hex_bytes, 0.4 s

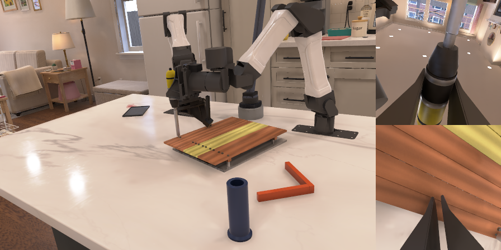R 38 355 1041, 13 90 -42, -21 -39 -90, 8. L -70 227 977, -80 0 60, -60 0 -80, 31. Camera 411, -3 32 95, 100 10 0

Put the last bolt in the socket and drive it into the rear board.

8008008007F98027FFE338148018047EA7F9805A5A
